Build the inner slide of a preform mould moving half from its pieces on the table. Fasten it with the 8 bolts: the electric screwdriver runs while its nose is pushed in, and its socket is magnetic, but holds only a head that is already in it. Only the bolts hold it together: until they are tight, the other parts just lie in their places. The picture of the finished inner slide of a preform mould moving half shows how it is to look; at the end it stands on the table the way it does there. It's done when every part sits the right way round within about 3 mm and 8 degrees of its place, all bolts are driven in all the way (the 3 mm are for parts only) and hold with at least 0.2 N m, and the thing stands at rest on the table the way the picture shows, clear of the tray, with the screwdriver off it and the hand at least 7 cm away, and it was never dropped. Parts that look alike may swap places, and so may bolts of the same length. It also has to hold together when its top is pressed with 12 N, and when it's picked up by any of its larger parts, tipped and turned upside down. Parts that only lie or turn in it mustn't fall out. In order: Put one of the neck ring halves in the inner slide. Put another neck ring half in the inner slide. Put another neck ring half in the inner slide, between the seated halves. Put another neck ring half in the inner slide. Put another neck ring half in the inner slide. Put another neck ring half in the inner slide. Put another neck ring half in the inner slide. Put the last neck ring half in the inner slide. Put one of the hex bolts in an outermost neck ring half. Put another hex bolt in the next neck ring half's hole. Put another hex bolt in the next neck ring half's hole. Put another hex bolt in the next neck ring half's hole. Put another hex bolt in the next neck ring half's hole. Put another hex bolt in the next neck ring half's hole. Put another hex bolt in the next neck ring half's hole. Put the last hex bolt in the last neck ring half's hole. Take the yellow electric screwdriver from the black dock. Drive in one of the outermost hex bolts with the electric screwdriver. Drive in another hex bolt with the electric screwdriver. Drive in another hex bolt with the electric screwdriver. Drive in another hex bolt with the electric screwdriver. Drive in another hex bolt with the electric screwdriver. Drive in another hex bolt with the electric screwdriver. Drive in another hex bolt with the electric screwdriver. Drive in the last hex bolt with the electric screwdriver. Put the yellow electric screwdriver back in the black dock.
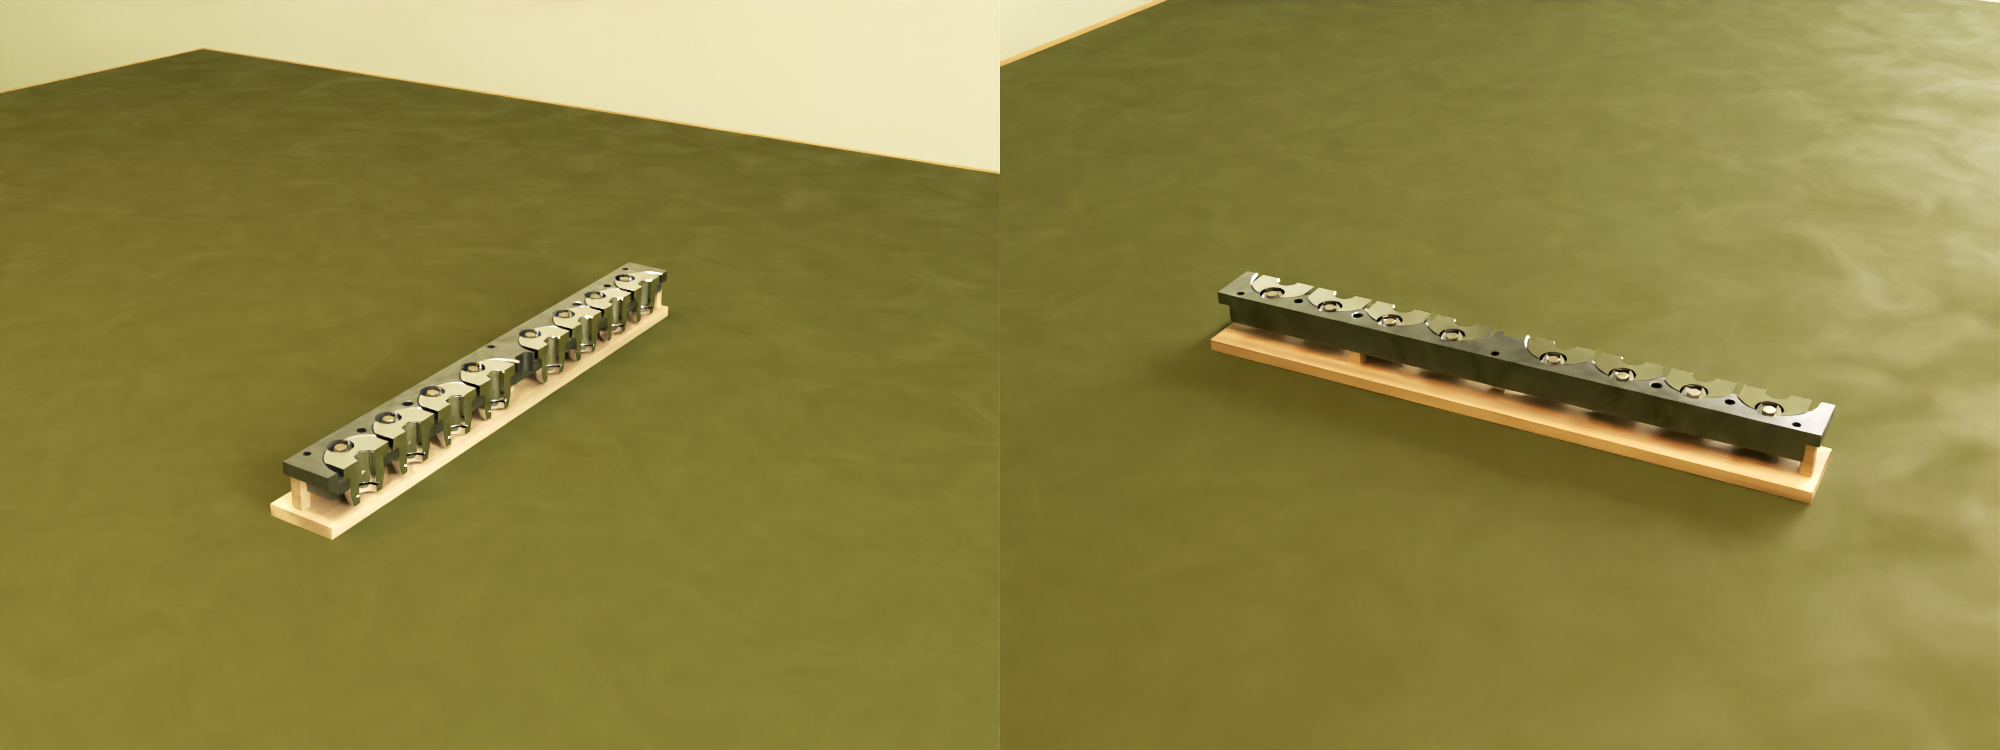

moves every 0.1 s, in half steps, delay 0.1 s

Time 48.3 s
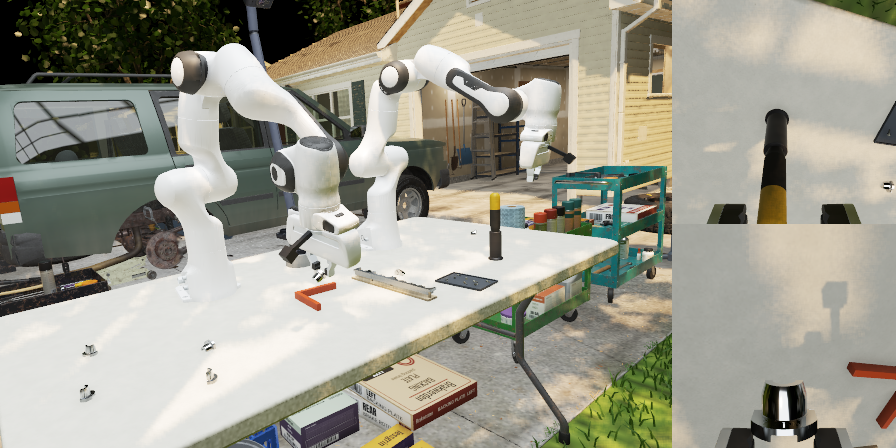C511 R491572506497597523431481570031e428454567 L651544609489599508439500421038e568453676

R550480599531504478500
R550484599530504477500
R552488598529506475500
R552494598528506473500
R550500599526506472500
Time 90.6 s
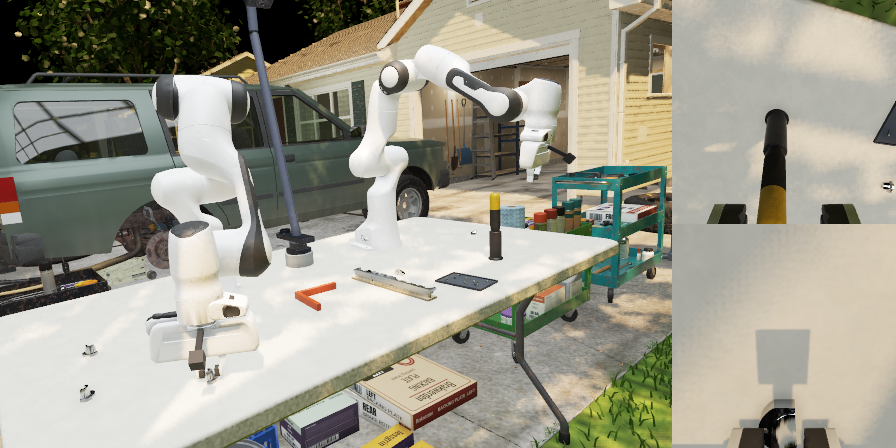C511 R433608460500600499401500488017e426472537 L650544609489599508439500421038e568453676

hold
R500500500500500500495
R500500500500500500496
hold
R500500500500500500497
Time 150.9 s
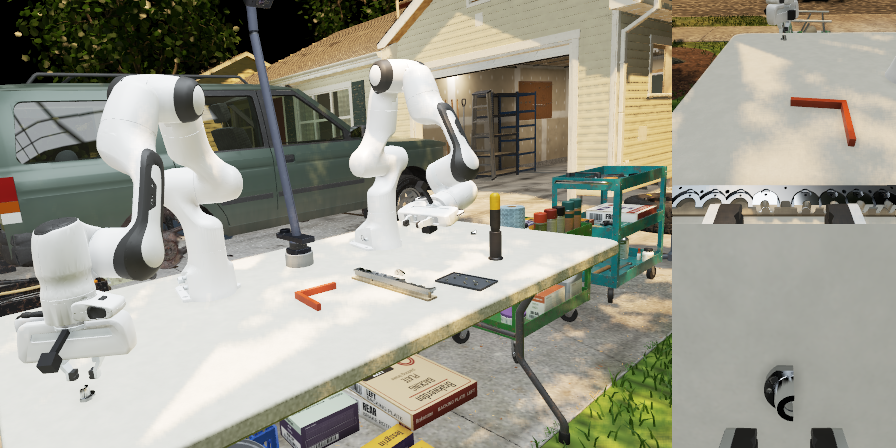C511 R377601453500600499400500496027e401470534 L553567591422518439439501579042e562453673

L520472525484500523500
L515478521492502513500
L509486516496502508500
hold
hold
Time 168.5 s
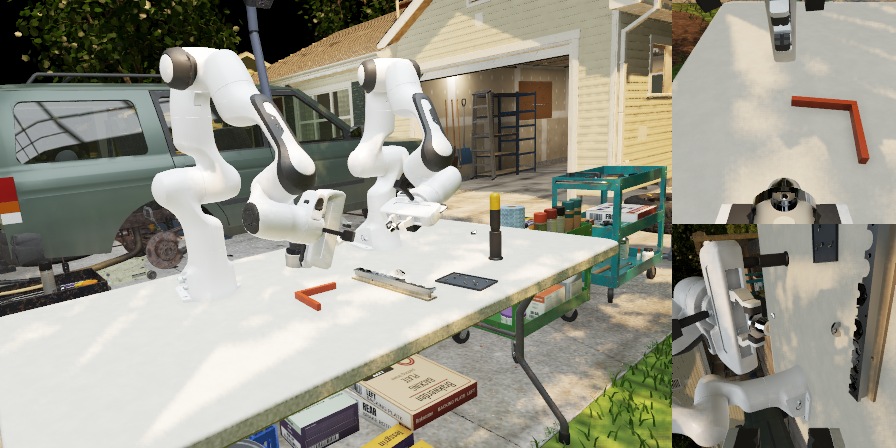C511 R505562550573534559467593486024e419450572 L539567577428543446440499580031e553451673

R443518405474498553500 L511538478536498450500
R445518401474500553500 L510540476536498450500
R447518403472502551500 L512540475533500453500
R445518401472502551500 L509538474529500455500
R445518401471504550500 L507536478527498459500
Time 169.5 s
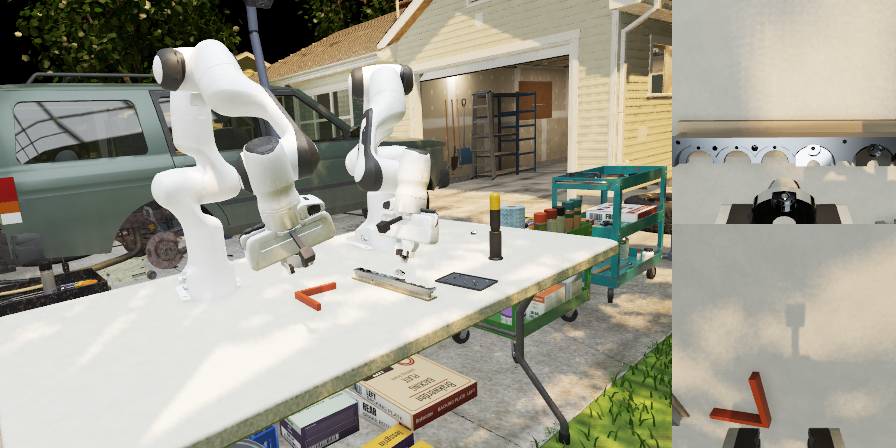C511 R475570500511596524410520461024e417450569 L544586566485598490439499579031e544458658

R454512420481502525500 L504542492516500474500
R462510432488502514500 L502540496510500483500
R473508451493500507500 L500532497504500492500e481520477
R483504468 L499526498
R494502485 L500516500
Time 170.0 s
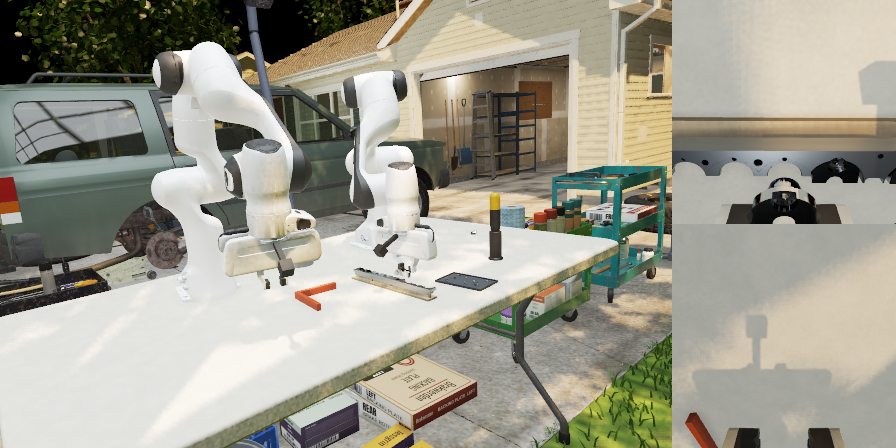C511 R465573483495599513408501462024e420454561 L545595565501600501439500579031e538465650

hold
hold
hold
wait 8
L501500502
L507504507
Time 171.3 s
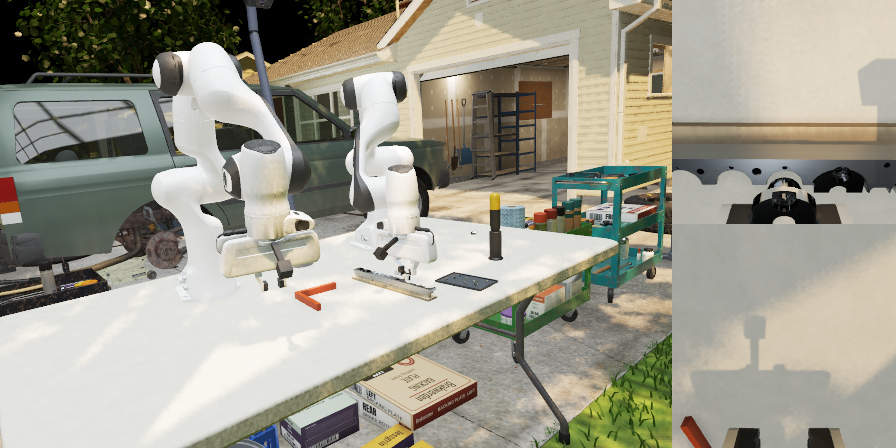C511 R464573481495599512408500461024e420454560 L545597565501600500439500579031e537466649

L511510509498500501500
L511520509
L506524505498500501500
L503522500
L500514497
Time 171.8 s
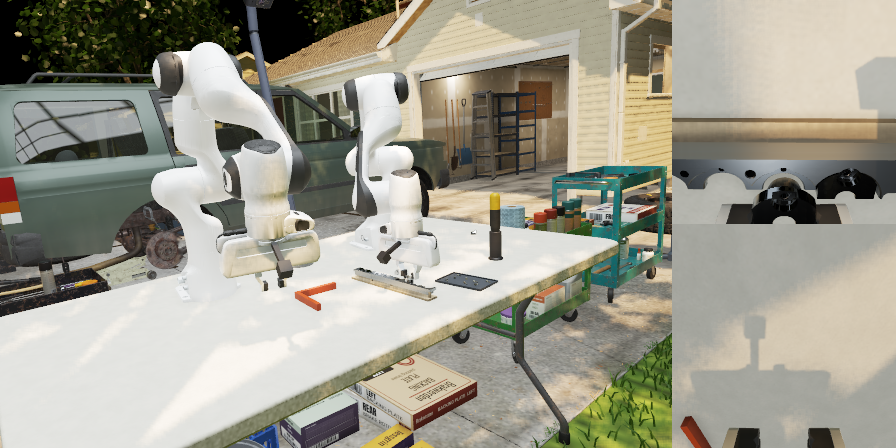C511 R464573481495599512408500461024e420454560 L547601567500600499439501579031e538467647

L498508497
L496504498
hold
L499500498
hold
hold
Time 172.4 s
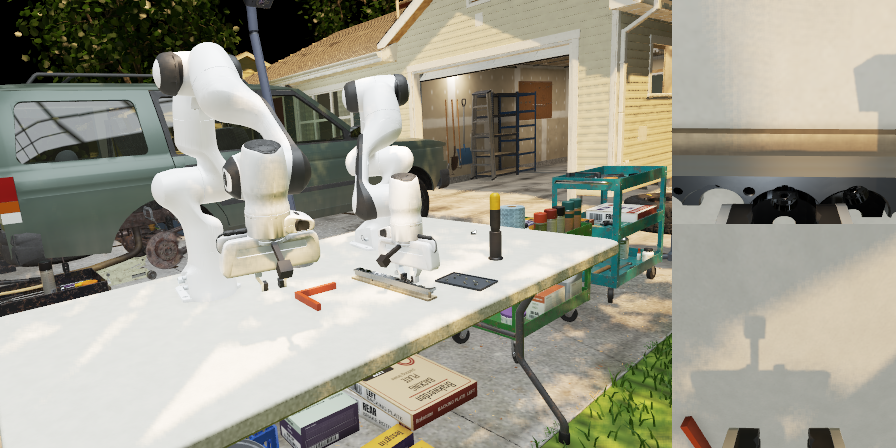C511 R464573481495599513408500461024e420454560 L546602566500600499439501579031e538468646

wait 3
L500500500498502501515
L500500500498502501507
L500500500500500500500
hold
hold
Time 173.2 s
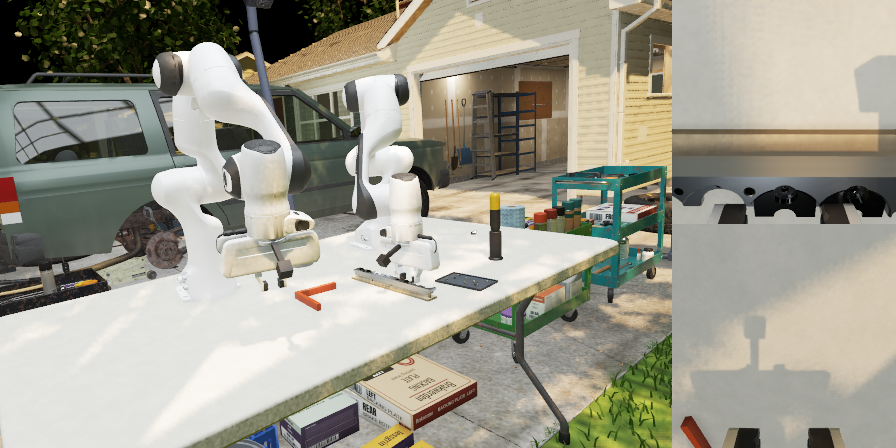C511 R464573481495599513408500461024e420454560 L546602566500600499439501579038e538468646

L500500500
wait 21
L500492500
L500478500500500500507
L501452504500500503500
L502430513500500507500
L504422537501502512500
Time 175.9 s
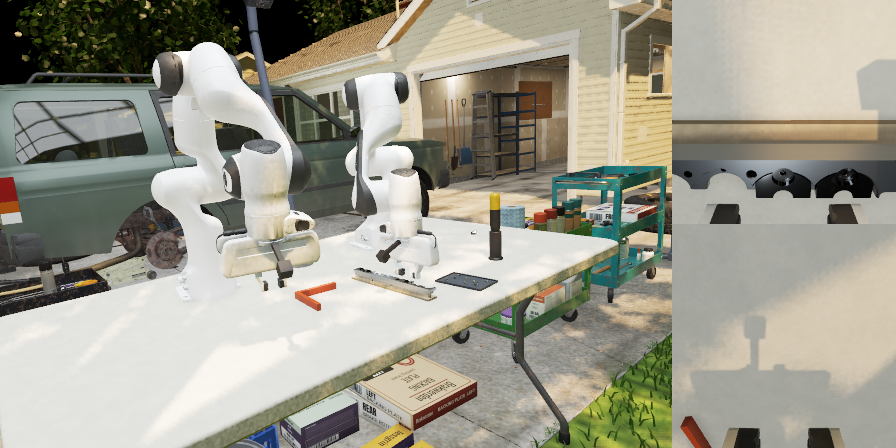C511 R464573481495599513408500461024e420454560 L546598567499600499439500579045e539465649

L506428567503504515500
L512444590503508508500
L514460600503510498500
L515472605507508483500
R500500500 L514474603512506472500
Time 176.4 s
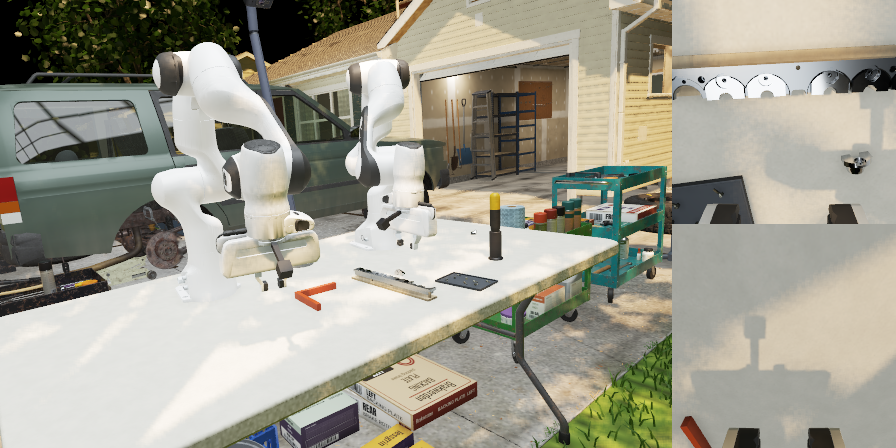C511 R464573481495599513408500461024e420454560 L549581584493600500444496582045e543452670

L511476592514506471500
L511478575514504475500
L510482556510502483500
L506484537506500491500
L502490520
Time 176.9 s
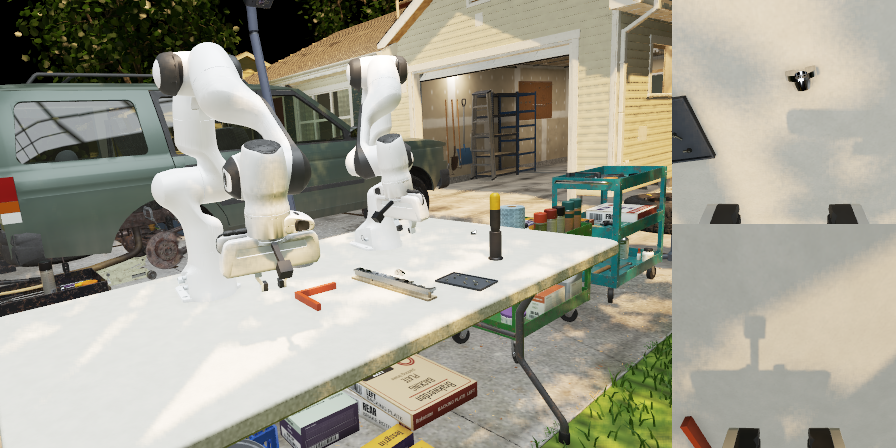C511 R464573481495599513408500461024e420454560 L552575606515599509447501585045e545446688

hold
hold
hold
hold
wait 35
L500500500502500499497
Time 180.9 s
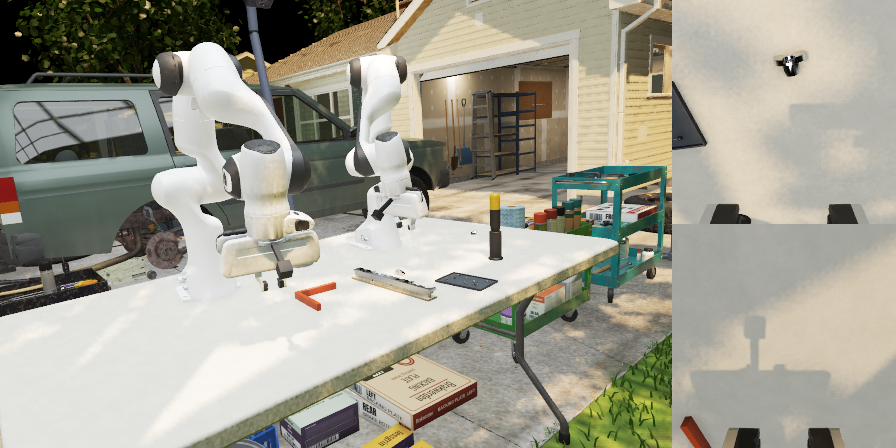C511 R464573481495599513408500461024e420454560 L552574608516598510446500584045e545446691

L497510500
L493524497500498500507
L485548496495490503500
L478568489491480509500
L473582490488476514500
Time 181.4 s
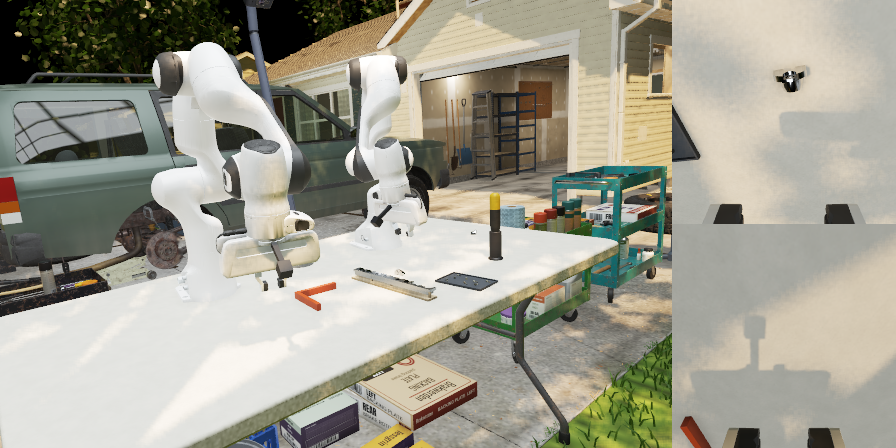C511 R464573481495599512408500461024e420454560 L550581607514599509442501582042e544447686

L476580490484476519500
L484570494485482518500
L490558497489488512500
L497544500
L500532500497498502500
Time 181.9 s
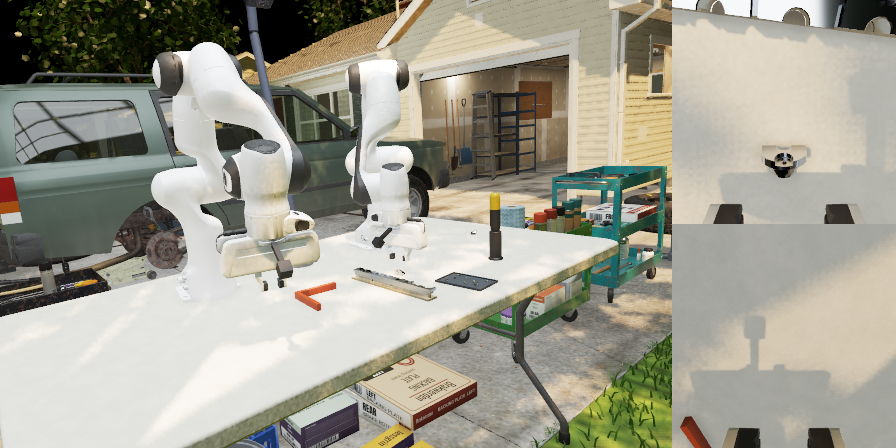C511 R464573481495599512408500461024e420454560 L545599606501600501430500571042e543453667

L500516497e495510482
L500506500
hold
hold
hold
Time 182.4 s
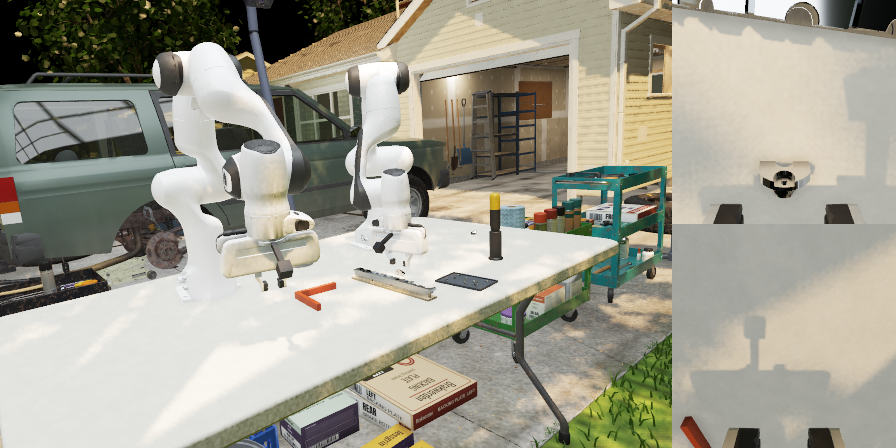C511 R464573481495599512408500461024e420454560 L545602605500600500429500571042e542456662

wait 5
L499504498
L499510498
L499520498
L499528498
L500530500
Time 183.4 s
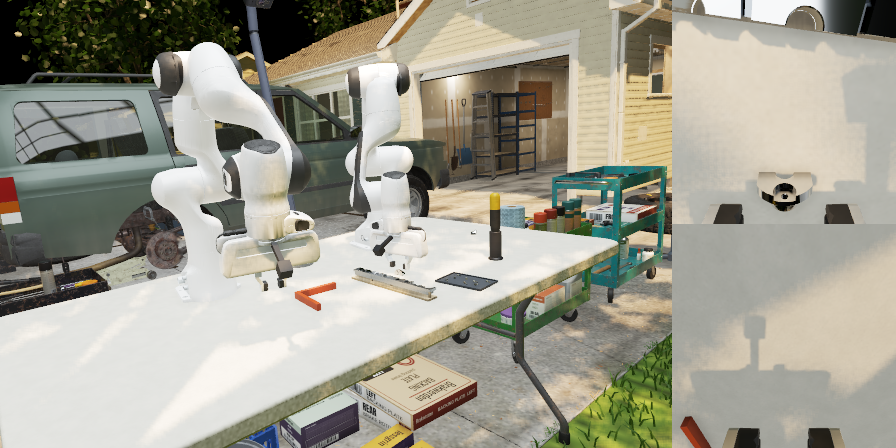C511 R464573481495599512408500461024e420454560 L545605605500600500429500571042e542457660

L501522502
L500514500
L499508498
L500506500
L500502500
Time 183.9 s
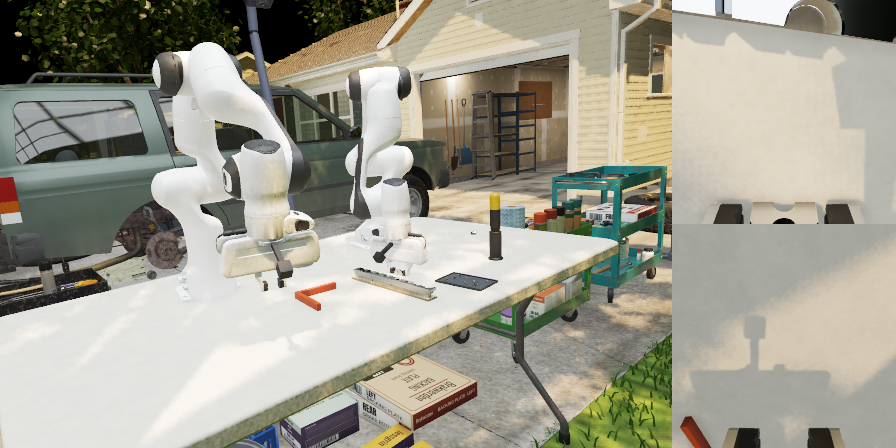C511 R464573481495599512408500461024e420454560 L545610605500600500429500571042e542460655

hold
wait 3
L500500500500500500495
hold
L500500500500500500495
L500500500500500500495
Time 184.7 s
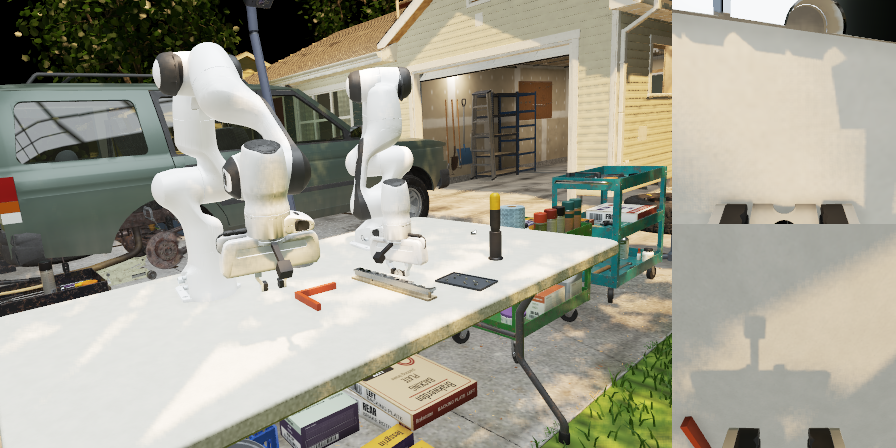C511 R464573481495599513408500461024e420454560 L545610605500600500429500571037e542461654

hold
L500500500500500500495
hold
L500500500500500500495
L500500500500500500504
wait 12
L500498500
L500488500
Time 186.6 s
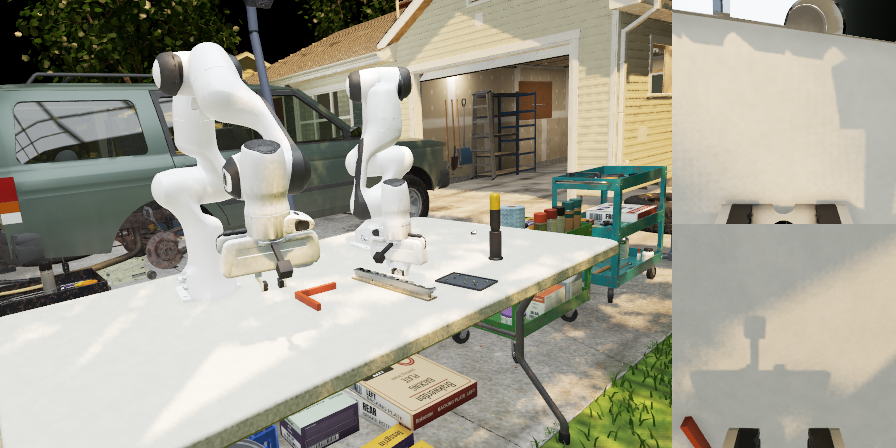C511 R464573481495599513408500461024e420454560 L545610605500600500429500571031e542461654

L500476500
L504458499500498500500
L513448501501494502500
L533450506503482500500
L557464511503468500500
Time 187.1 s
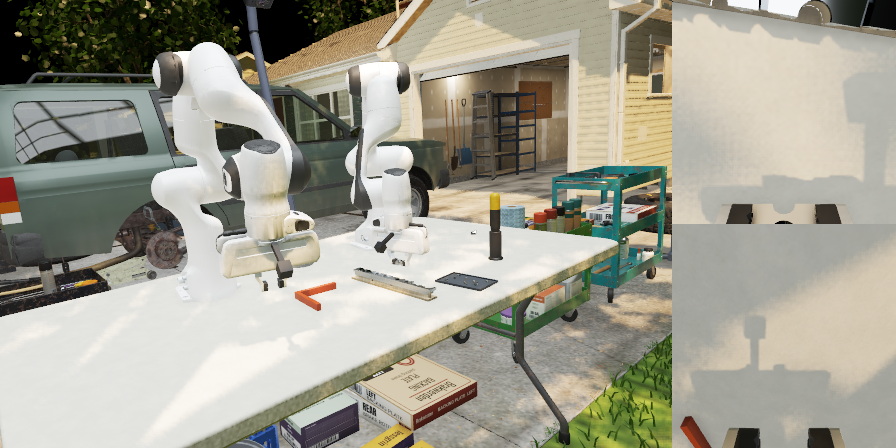C511 R464573481495599513408500461024e420454560 L547601605500600500427500568031e543455662

L580480520503460500500
L593494528503458500500
L591506532500458500500
L577518529497462500500
L553530524498470497500
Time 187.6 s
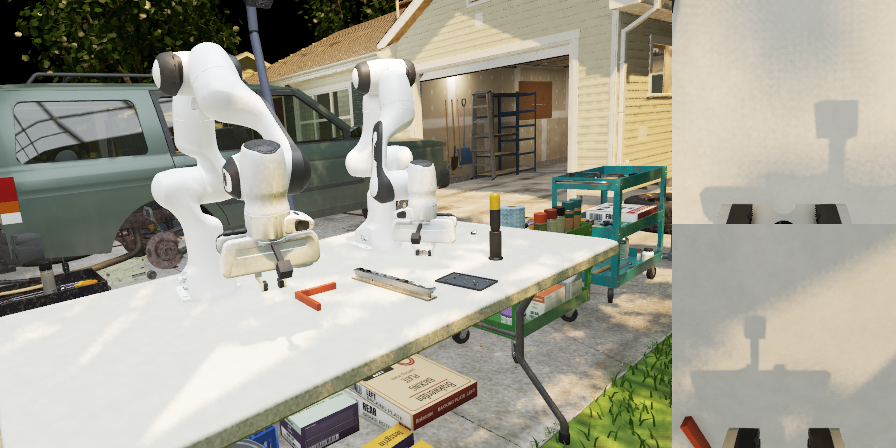C511 R464573481495599513408500461024e420454560 L568598611499600501408498538031e548452669

L533536516498480497500
L515536507499490498500
L505530504
L500516500
hold
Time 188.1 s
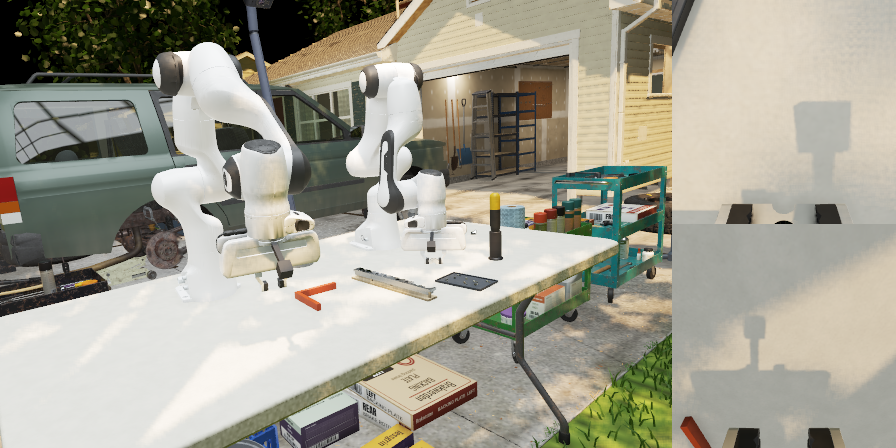C511 R464573481495599512408500461024e420454560 L574606615499600500403500526031e553457661

L499500498
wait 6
L500502500
L501508502
L501512502
L500514500
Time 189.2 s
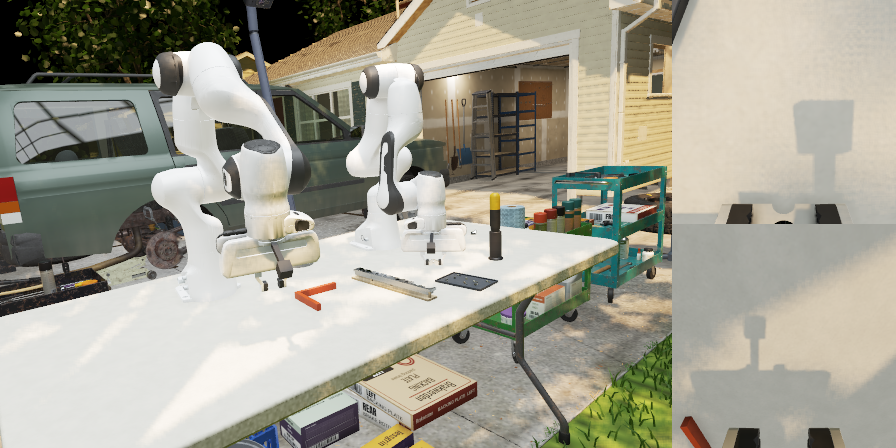C511 R464573481495599513408500461024e420454560 L574607614500600499403500526031e554458660

L500512500
L501510502
hold
L500502500
L500500500500500500515
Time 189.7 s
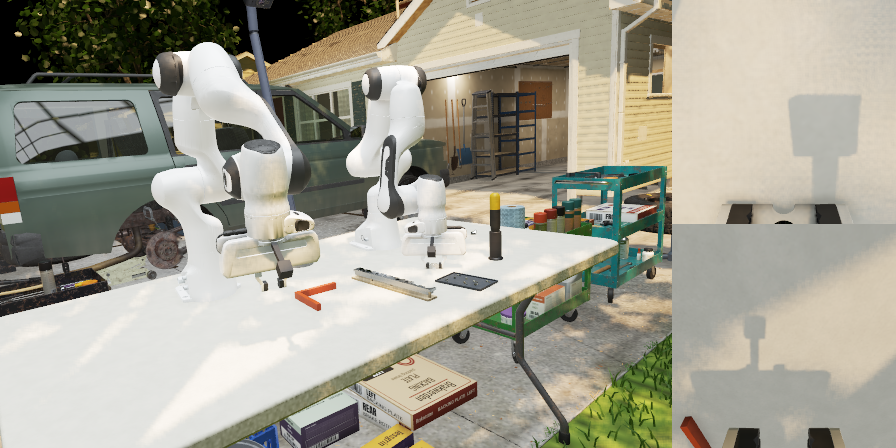C511 R464573481495599512408500461024e420454560 L574610615500600499403500526031e555460657

L500500500500500500510
L500500500
hold
hold
hold
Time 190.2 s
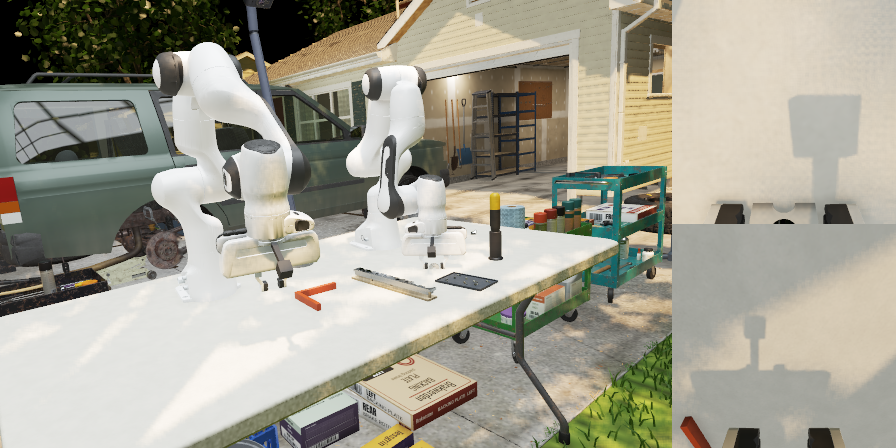C511 R464573481495599513408500461024e420454560 L574610614500600499403500526041e555460657

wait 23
L500496500
L500482500
L500470500500502500500
L500466497500504500500
L499474498502512499500
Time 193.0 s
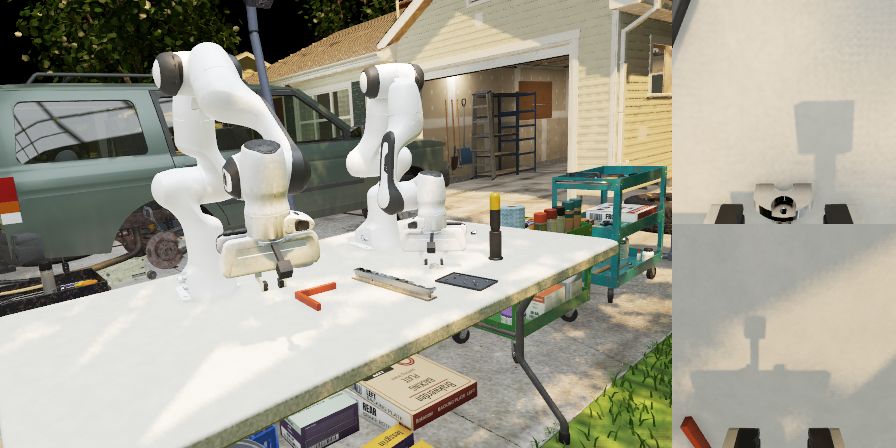C511 R464573481495599513408500461024e420454560 L574606615500600499404500527041e554458660

L500482497504524499500
L500492500504538499500
L502494499504548499500e496496505
L500496500507556500500
L500496497507558500500
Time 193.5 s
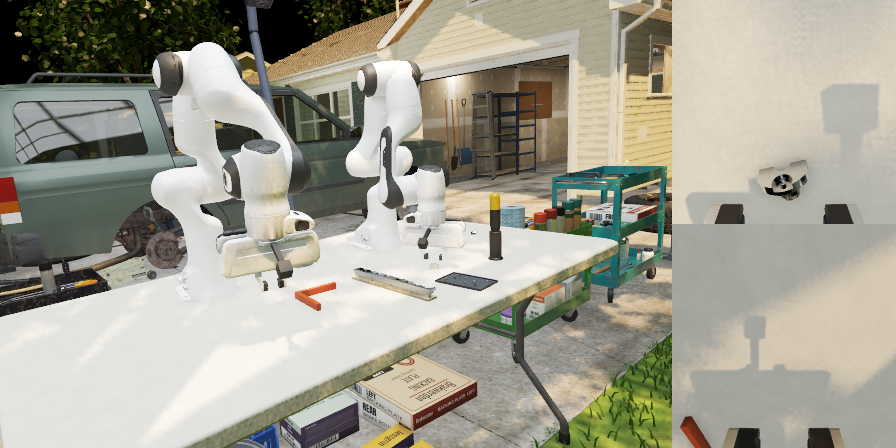C511 R464573481495599513408500461024e420454560 L574602614501600503417499555041e552455664

L500498497507556503500
L499496498507556503500
L500496500507556503500
L502496499507556503500
L500498497508554504500
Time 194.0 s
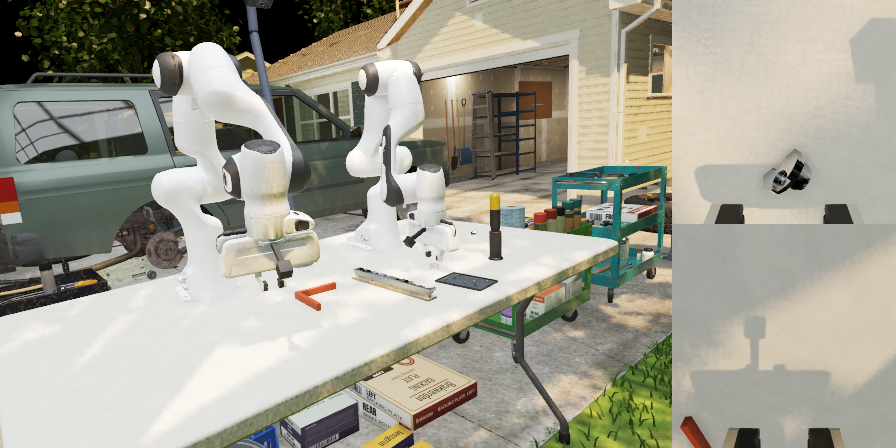C511 R464573481495599513408500461024e420454560 L574601614502600509456493590041e553454666

L498496497508554504500
L499496498508556504500
L499496498508556504500
L499498498507554507500
L499498498509554509500
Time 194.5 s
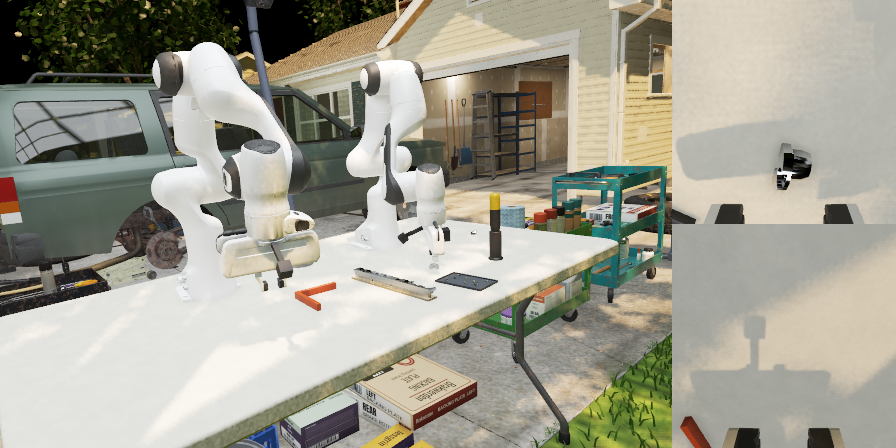C511 R464573481495599513408500461024e420454560 L574600613504599514508485599041e554454666

L500496497509554509500
L499496498510556508500
L500496497509556509500
L499498498509554509500
L499498498510554510500
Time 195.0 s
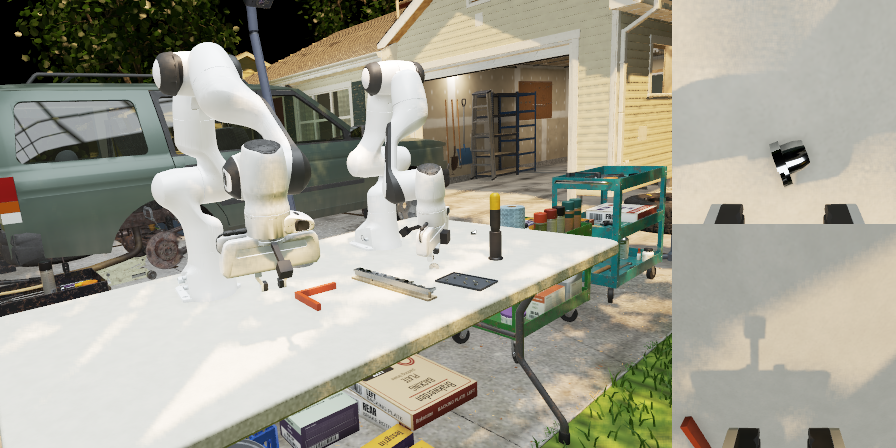C511 R464573481495599513408500461024e420454560 L574599613505598520557481580041e556454666

L499498498510554510500
L500498497510554510500e497502495
L499500498511554512500
L499500498509554513500
L502498499509552513500
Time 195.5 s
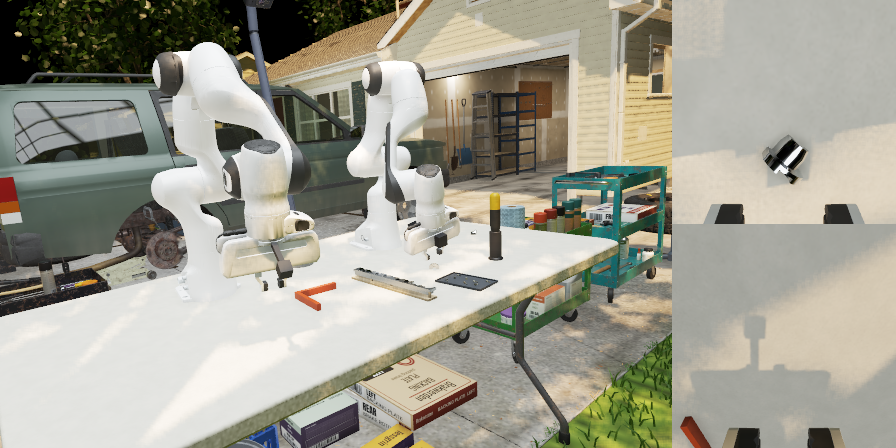C511 R464573481495599513408500461024e420454560 L573599612507596526590483540041e556455666

L500498497510554515500
L500498500512554514500
L499500498510552515500
L500500497509544513500
L502502499508536511500
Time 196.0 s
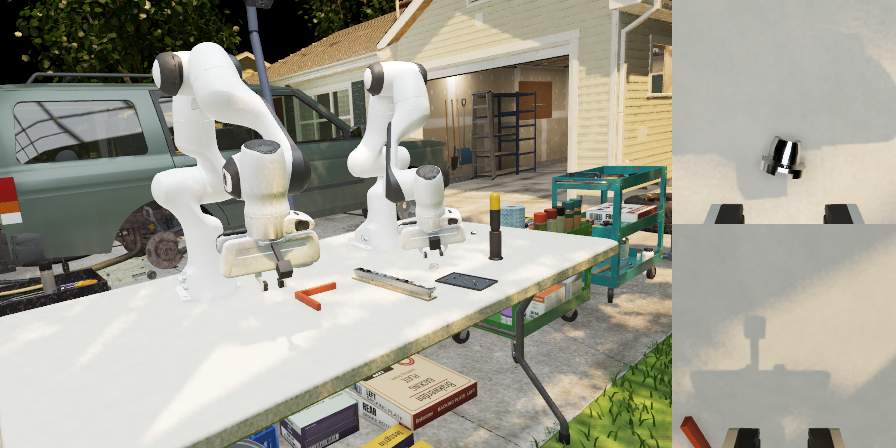C511 R464573481495599512408500461024e420454560 L573599612508595530599494491041e557456665

L500502500506526508500
L500506500503516505500
L500512500
L500514500
L499510498
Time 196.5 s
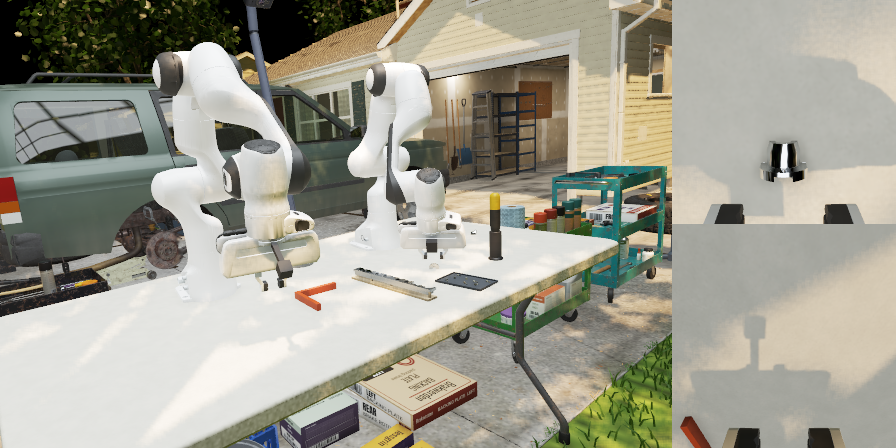C511 R464573481495599512408500461024e420454560 L573601612509594533597500474041e559457663

L499504498500500500500
hold
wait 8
L500504500
L500512500
L501522502500498500500
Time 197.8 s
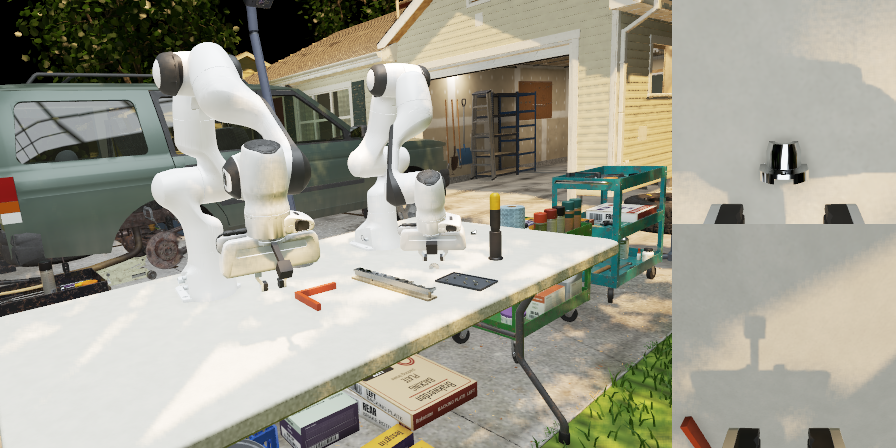C511 R464573481495599513408500461024e420454560 L573602611509594533597500474041e560458662

L501530502
L500528503
L500520500
L500512497
L500508500
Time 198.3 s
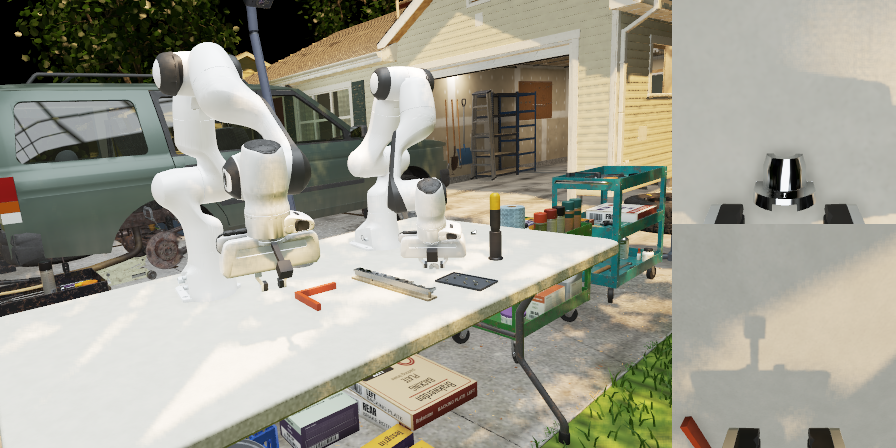C511 R464573481495599512408500461024e420454560 L573608612509594533597500475041e562461657

hold
hold
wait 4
L500500500500500500495
hold
L500500500500500500495
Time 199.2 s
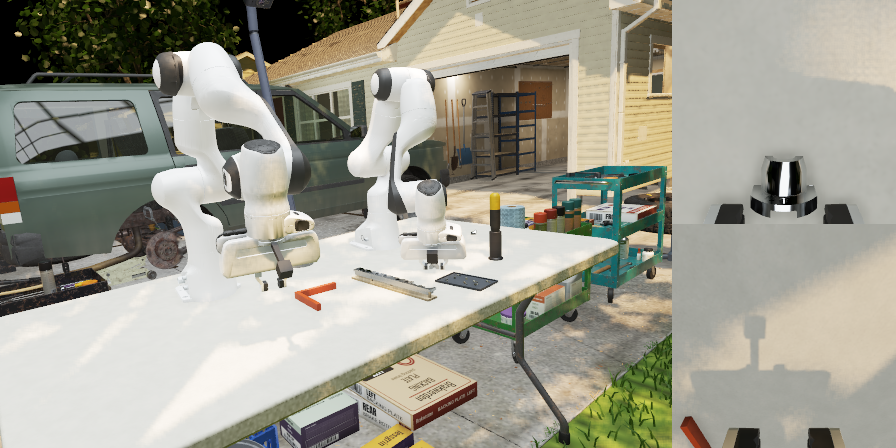C511 R464573481495599513408500461024e420454560 L573609612509594533597500475041e562462657

L500500500500500500495
L500500500500500500495
hold
L500500500500500500495
hold
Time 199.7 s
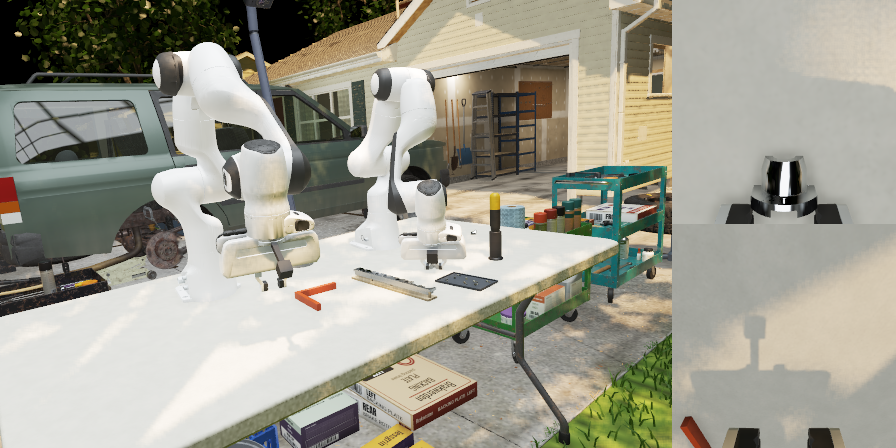C511 R464573481495599513408500461024e420454560 L573609612509594533597500475031e562462657

L500500500500500500495
L500500500500500500504
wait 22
L502498499
L502486499
L500470500
L498452497500496497500
L498444494503490493500
